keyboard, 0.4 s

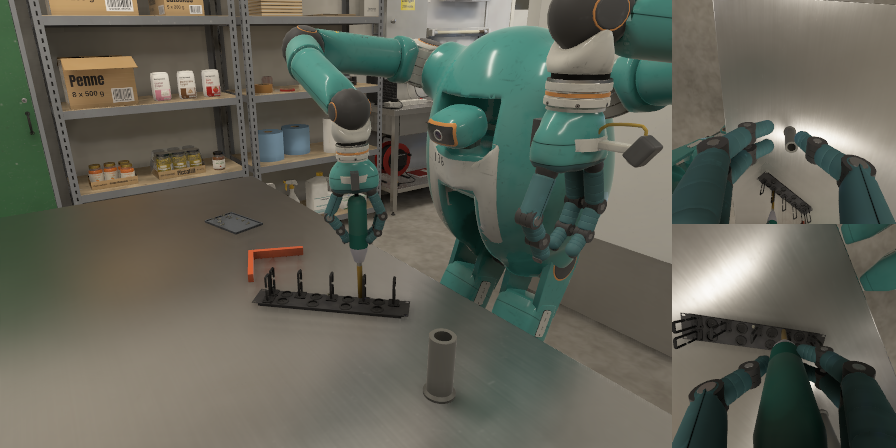R 34 354 858, 5 100 -2, 100 -5 2, 26, tips 0 -22 144, 12 21 146, -12 22 146. L 236 218 494, 0 100 0, -85 0 -52, 22, tips 0 20 145, 12 -19 147, -12 -18 146. Base. Camera 1259, -1 36 93, 100 2 0

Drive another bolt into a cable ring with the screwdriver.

R> r1 s1 x14
